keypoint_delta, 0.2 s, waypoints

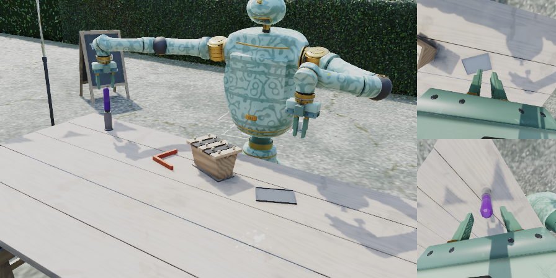R -503 458 1789, 0 100 0, 84 0 54, 60. L 347 454 1207, 1 100 0, 85 0 -53, 20. Base. Camera 692, 2 38 93, 100 -4 0

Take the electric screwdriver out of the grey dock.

R501528500502501496496501504 L500500500504500498496500502
